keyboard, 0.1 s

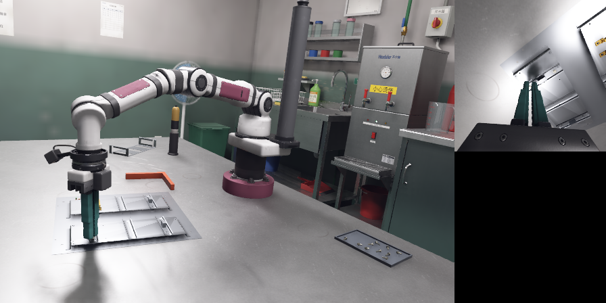R -251 349 670, 4 100 -2, 30 1 96, 4. Camera 376, 2 22 98, 100 -10 0

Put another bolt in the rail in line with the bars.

> w2 e4 x4
